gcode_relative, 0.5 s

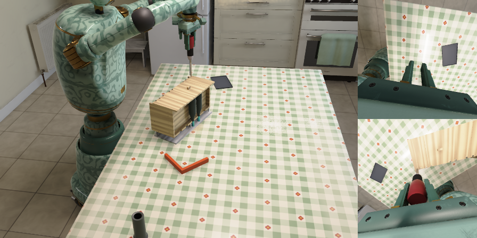R 496 42 1097, 0 1 -100, -40 -92 0, 36. L 398 375 1013, 0 0 -100, 100 -9 0, 20. Base. Camera 793 -1544 1723, -19 82 -54, 98 20 -4

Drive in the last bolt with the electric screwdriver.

T1 G91 G1 X-0.2 Y-0.4 Z-6.1 A0.0 B0.0 C0.0 S26.1
